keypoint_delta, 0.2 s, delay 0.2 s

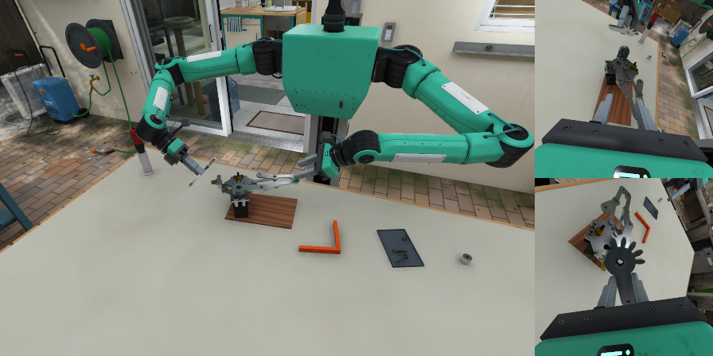R -241 553 764, 70 67 -26, 40 -66 -64, 27. L 91 521 720, -77 56 30, 22 -20 95, 42. Base. Camera 1510, -2 61 79, 100 3 0

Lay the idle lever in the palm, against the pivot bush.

R575487478548443490513462488 L514508470481449510472446511 B500500500
